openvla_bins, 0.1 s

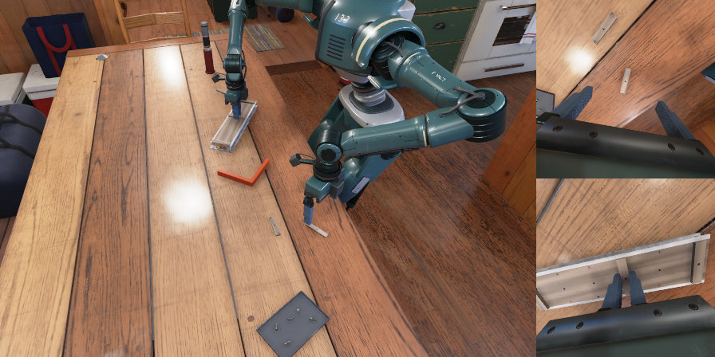R -121 -252 1390, 0 72 69, 27 -66 70, 13. L 143 77 956, 0 72 69, 66 -52 54, 110. Base. Camera 822, 0 -72 -69

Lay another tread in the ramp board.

128 128 128 128 128 128 64 128 128 128 128 128 128 255 128 128 128
